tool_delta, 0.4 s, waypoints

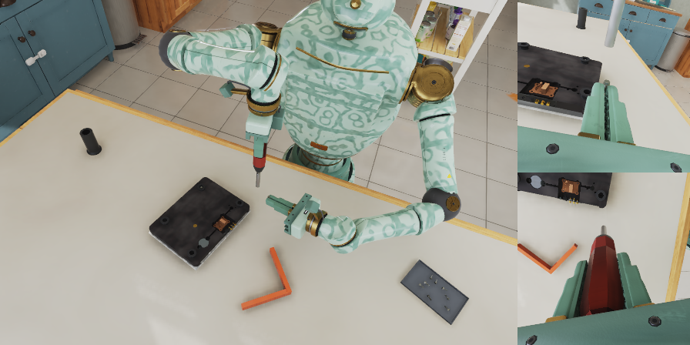R 30 606 569, 0 100 1, 22 -1 98, 30. L 69 799 548, -82 15 56, 56 1 83, 2. Base. Camera 1671, 3 78 63, 100 -4 0

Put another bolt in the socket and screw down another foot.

R447489499501500500490 L497502479499505499502 B500500500
